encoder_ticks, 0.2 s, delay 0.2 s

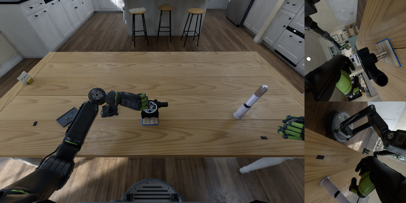R joints 39 91 -61 66 -29 89 -18, 360 -533 148, 72 44 -54, -65 69 -30, 10, tips 18 29 106, 18 65 108, 6 43 74, -10 41 66, -21 39 59. L joints 25 21 -20 95 91 -69 -137, 505 29 138, 69 -64 -35, 68 73 -1, 9, tips 17 -30 106, 18 -65 108, 7 -43 74, -10 -40 66, -22 -39 59. Torso joints 398. Base. Head 0 50. Camera 99 -3 602, 64 0 -77, 0 -100 0
2494,3087,1351,2795,1715,3056,1846,10,18,29,106,18,65,108,6,43,74,-10,41,66,-21,39,59,2329,2284,1818,3128,3089,1264,492,9,17,-30,106,18,-65,108,7,-43,74,-10,-40,66,-22,-39,59,398,0,0,2048,2048,2616

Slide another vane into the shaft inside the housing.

2494,3087,1351,2797,1715,3053,1848,10,18,29,106,18,65,108,6,43,74,-10,41,66,-21,40,59,2267,2359,1875,3265,3062,1298,712,10,17,-29,106,17,-65,108,7,-43,74,-10,-40,65,-22,-39,59,398,0,0,2048,2048,2616
